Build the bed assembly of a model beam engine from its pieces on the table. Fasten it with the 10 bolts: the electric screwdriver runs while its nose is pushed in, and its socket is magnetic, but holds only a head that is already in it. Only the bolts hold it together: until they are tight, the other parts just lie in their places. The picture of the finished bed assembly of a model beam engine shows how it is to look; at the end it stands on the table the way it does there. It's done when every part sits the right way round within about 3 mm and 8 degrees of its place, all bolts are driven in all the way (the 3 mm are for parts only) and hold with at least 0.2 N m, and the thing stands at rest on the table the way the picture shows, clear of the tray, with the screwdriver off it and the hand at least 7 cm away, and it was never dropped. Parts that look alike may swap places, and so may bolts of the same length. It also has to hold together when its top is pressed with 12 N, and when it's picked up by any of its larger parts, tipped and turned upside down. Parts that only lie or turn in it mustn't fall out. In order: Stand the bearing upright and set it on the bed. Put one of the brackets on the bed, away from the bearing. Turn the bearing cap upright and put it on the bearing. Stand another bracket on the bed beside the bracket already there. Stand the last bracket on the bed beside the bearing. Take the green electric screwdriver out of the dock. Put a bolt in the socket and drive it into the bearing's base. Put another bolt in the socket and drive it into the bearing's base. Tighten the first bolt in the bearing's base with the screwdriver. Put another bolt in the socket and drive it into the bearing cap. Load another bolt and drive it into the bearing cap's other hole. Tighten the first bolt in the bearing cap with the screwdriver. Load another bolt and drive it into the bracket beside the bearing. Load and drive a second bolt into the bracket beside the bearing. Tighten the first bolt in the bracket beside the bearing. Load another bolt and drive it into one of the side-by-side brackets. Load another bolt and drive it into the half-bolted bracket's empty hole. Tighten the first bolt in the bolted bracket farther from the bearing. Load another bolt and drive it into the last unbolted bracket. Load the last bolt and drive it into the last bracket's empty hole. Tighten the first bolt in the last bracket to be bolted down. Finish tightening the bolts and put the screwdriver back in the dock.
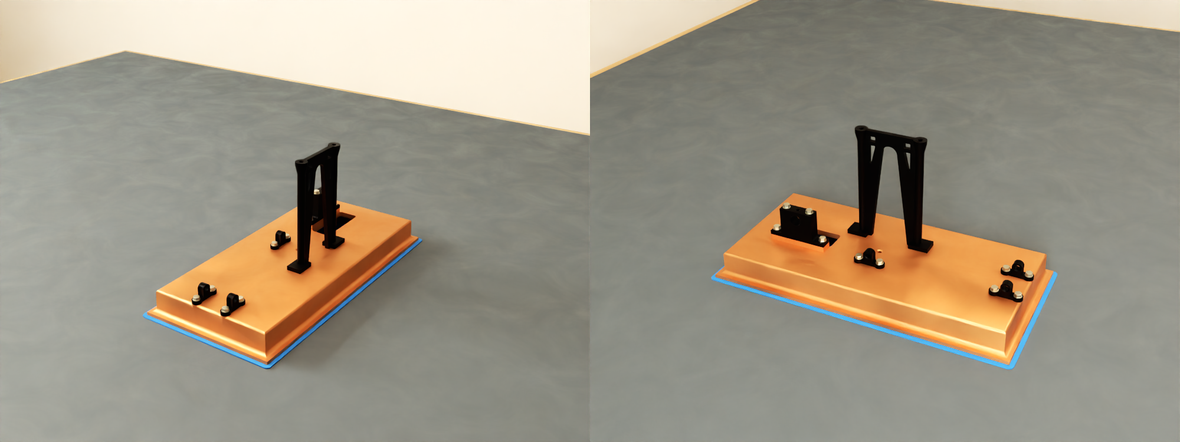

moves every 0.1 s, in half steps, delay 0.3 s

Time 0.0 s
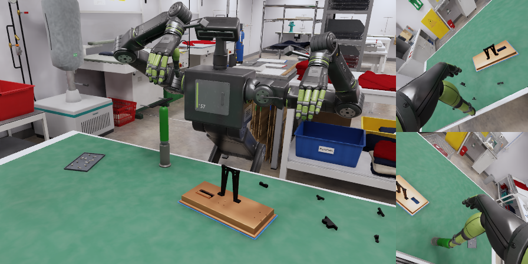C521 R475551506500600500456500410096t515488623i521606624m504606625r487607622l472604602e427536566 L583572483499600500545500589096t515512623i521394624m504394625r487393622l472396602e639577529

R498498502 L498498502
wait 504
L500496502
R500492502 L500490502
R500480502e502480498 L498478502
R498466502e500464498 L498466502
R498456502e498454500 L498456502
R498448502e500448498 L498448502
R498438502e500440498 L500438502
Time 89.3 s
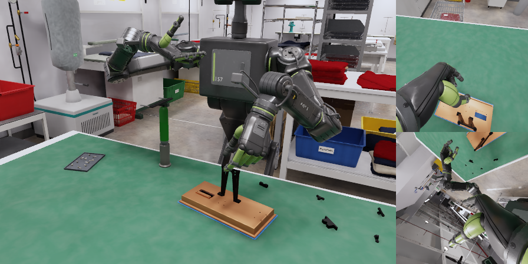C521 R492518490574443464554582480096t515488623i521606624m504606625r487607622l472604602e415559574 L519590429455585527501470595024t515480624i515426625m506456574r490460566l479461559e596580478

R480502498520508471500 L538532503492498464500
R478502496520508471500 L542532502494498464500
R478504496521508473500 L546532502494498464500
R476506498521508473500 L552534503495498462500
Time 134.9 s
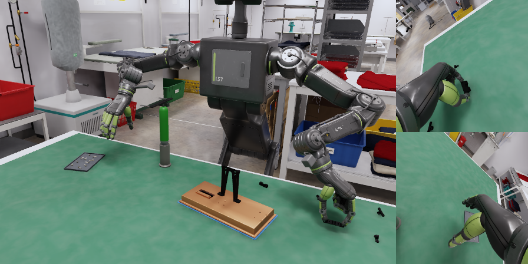C521 R427607525500600500455500411096t515488623i521606624m504606625r487607622l472604602e416564621 L595632428490598482411499545021t515478625i515427625m506455563r490457556l478459551e636573493

L502498509467500516500
L502500509467500516500
L502502509469500515500
L503504507471500515500
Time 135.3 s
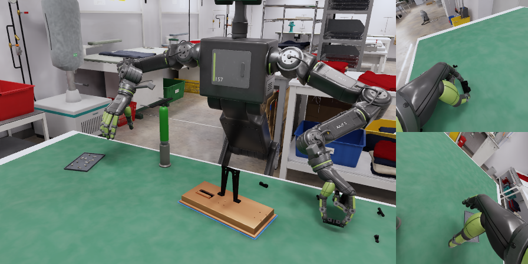C521 R427607526500600500455500411096t515488623i521606624m504606625r487607622l472604602e416565621 L595632429477587456411499545021t515478625i515427625m506455563r490457556l478459551e645568500

L503506507471500515500
L501512504480500511500
L502518502489500506500
L502512500
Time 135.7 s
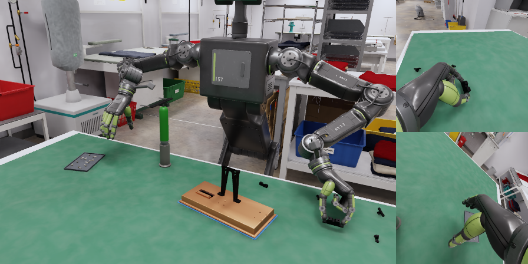C521 R427607526500600500455500411096t515488623i521606624m504606625r487607622l472604602e416565621 L595633430469574440411499545021t515478625i515427625m506455563r490457556l478459551e648568503

L500504502
hold
hold
hold
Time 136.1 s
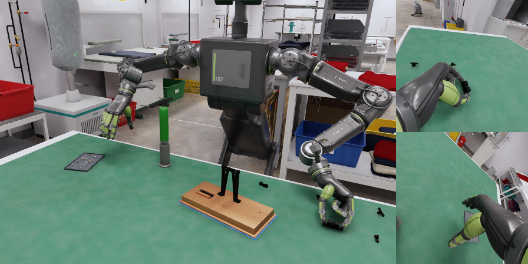C521 R427607526500600500455500411096t515488623i521606624m504606625r487607622l472604602e416565621 L595635430465567435411498546021t515478625i515427625m506455563r490457556l478459551e648570504

L502502500
L502506500
L500508502
L500508502
L500504500
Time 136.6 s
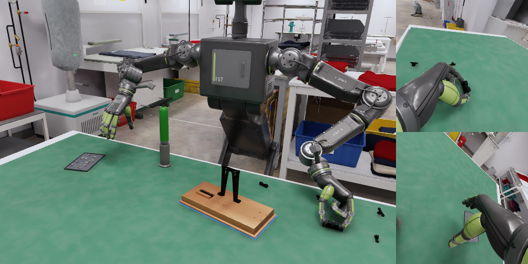C521 R427607526500600500455500411096t515488623i521606624m504606625r487607622l472604602e416565621 L595636430466567435411499545021t515478625i515427625m506455563r490457556l478459551e648570504

hold
hold
L500500500
hold
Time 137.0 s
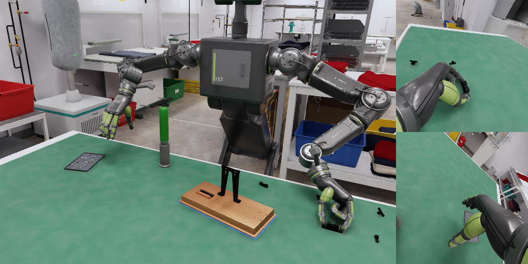C521 R427607526500600500455500411096t515488623i521606624m504606625r487607622l472604602e416565621 L595638430466567435411499545021t515478625i515427625m506455563r490457556l478459551e647571504

Li502512498
Lt500491498i501509499m500501502r500500502l500500501
Lt500499499i500502499m500502507r500501503l501502505
Lt500505500i500497500m500500508r500502508
Lt500506500i500496500m500499508r500501505l501502507
Li500495500m500500506r500501503
Li500496500r500500502
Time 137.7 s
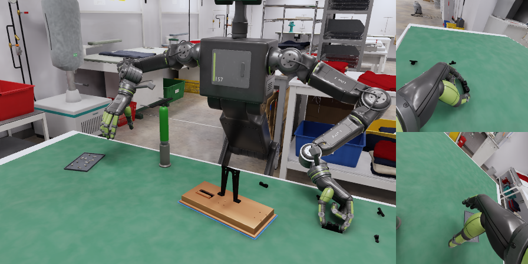C521 R427607526500600500455500411096t515488623i521606624m504606625r487607622l472604602e416565621 L595638430466567435411499545021t515478624i515427625m506457568r490459559l479460555e647571504

Lt500501500i500498500
L500496502i500501500r500500502
L500488502i500501500r500500502
L500478502
L506474513e510488510
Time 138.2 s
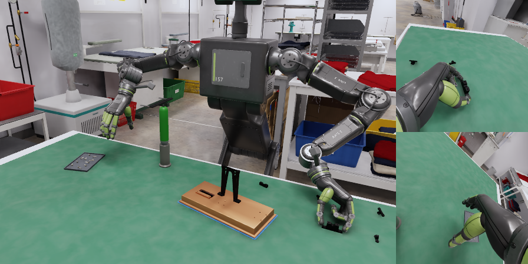C521 R427607526500600500455500411096t515488623i521606624m504606625r487607622l472604602e416565621 L595638430466567435411499545029t515483624i515422625m506457574r490459564l479461559e647571504

L513478527e516488521
L515488529e518490524
L512494523e513496519
L508498514
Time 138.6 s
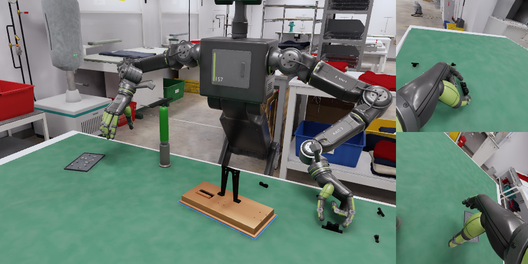C521 R427607526500600500455500411096t515488623i521606624m504606625r487607622l472604602e416564621 L596634431466567435411499545029t515483624i515423625m506457574r490459565l479461559e649569505

hold
hold
hold
hold
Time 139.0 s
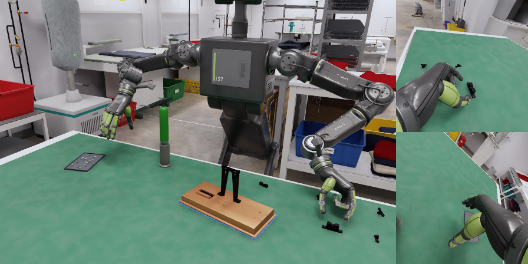C521 R427607526500600500455500411096t515488623i521606624m504606625r487607622l472604602e416564621 L599633436466567435411499545029t515483624i515423625m506457574r490459566l479461559e652568509

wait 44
L500498500498502498500t500499500
L498498500499510494500t500493499i500506499m500500499
L496498499502518490500t501486498i501514498m500500497r500500497l500500498
L496496499504524487500t501479496i502521496
L494496499503528484500t501484497i502515497m500500497l501500497
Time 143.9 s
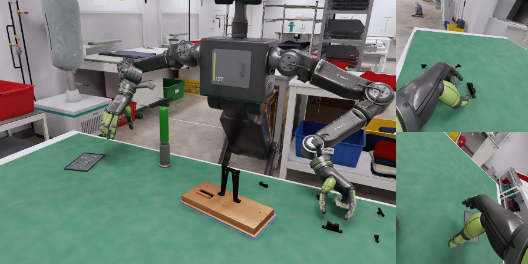C521 R427607526500600500455500411096t515488623i521606624m504606625r487607622l472604602e416564621 L598633436465568435412500547028t515483624i515423625m506457574r490459566l479461559e652567509

L494496499503532482500t499509502i499490502m500500502r500500502l500500502
L494496499503532482500t499516503l500500502
L492496499503532482500
L492496499503532482500r500500501l500500501
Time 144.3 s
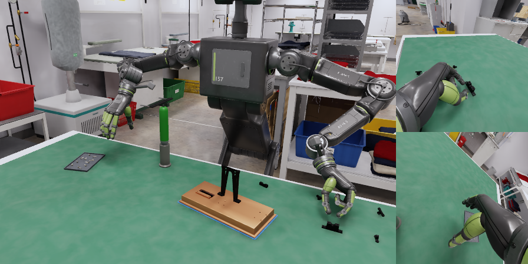C521 R427607526500600500455500411096t515488623i521606624m504606625r487607622l472604602e416564621 L597633436461573443423508563000t516464621i517443622m507457571r490459563l479461557e654561509

L492496499505532485500
L494496499505532483500
L494496499503532482500
L492496499503532484500
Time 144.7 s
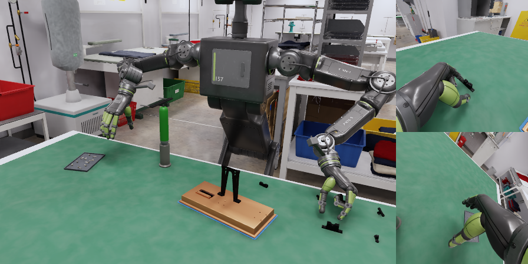C521 R427607526500600500455500411096t515488623i521606624m504606625r487607622l472604602e416564621 L596632436459579454440515578024t515480624i515426625m507457574r490459565l479461559e655557509

L492494497503532482500
L491494496503532482500
L491496496503532482500
L492496499503532482500
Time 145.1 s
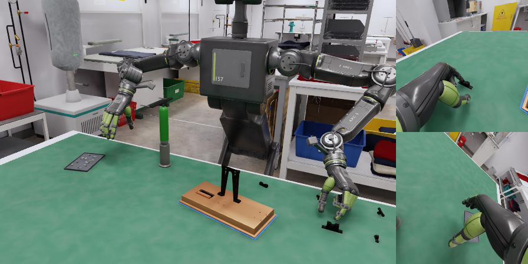C521 R427607526500600500455500411096t515488623i521606624m504606625r487607622l472604602e416564621 L594632436460586468466519592024t515481624i515426625m507457574r490459566l479461560e655551509

L492496499503532484500
L490496498503532484500
L490496498503530482500
L490496498503532482500
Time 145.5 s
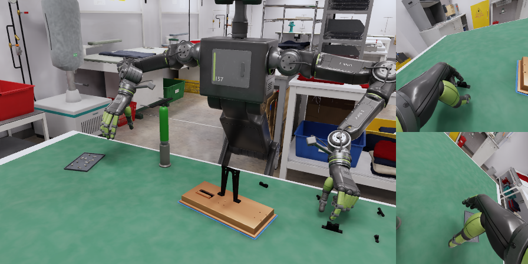C521 R427607526500600500455500411096t515488623i521606624m504606625r487607622l472604602e416564621 L592632436465591478490520597024t515481624i515426625m507457574r490459566l479461560e655549508

L490496498503532482500
L490496498503532482500
L490496498503534482500
L492496499503534484500
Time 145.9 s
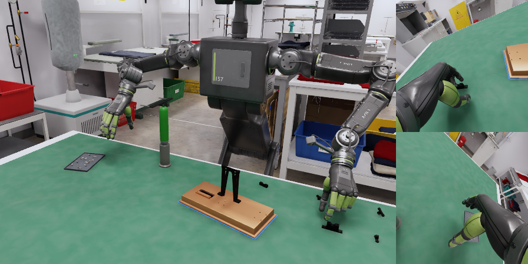C521 R427607526500600500455500411096t515488623i521606624m504606625r487607622l472604602e416564621 L591632435474596489519517597024t515481624i515426625m507457574r490459566l479461560e655549508

L494498499501534484500
L494500499501534486500
L496498497502536488500
L496496497502536488500
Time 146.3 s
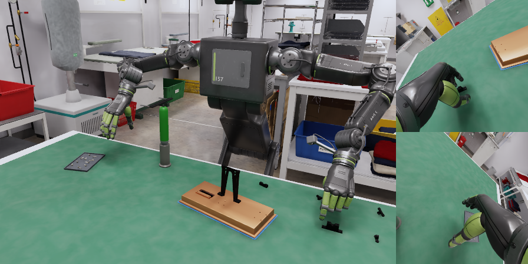C521 R427607526500600500455500411096t515488623i521606624m504606625r487607622l472604602e416564621 L589631435483598495541512590024t515481624i515426625m507457574r490459566l479461560e654551507

L496498497500536490500
L496498497499536492500
L499496496499538492500
L501494494499538494500
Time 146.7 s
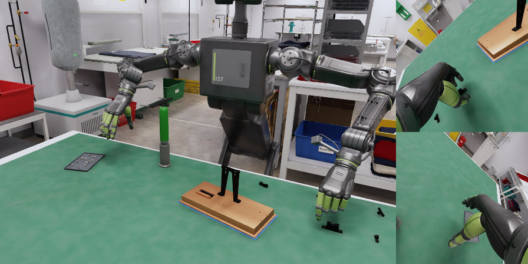C521 R427607526500600500455500411096t515488623i521606624m504606625r487607622l472604602e416564621 L588631434492600499564506577024t515481624i515426625m507457574r490459566l479461560e653554505

L503496494499536496500
L503498492499536496500
L503498492500536498500
L505496493500538498500
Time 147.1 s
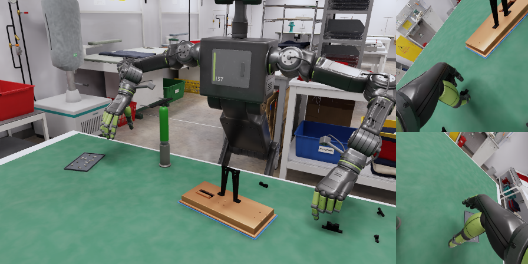C521 R427607526500600500455500411096t515488623i521606624m504606625r487607622l472604602e416564621 L588631433498600500585502553024t515481624i515426625m507457574r490459566l479461560e650559502

L506496491500538498500
L506496491500536500500
L505496493500536500500
L507496493500536500500
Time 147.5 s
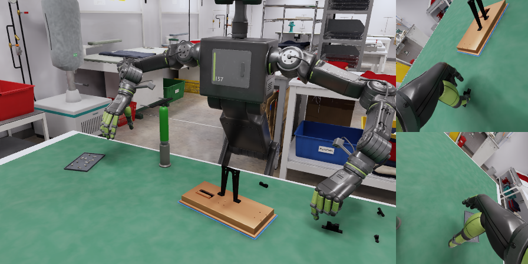C521 R427607525500600500455500411096t515488623i521606624m504606625r487607622l472604602e416564621 L589630431500600500596500527024t515481624i515426625m507457574r490459566l479461560e645565498

L507496493500536500500
L507496493498536500500
L505498493498536498500
L505498493500536498500
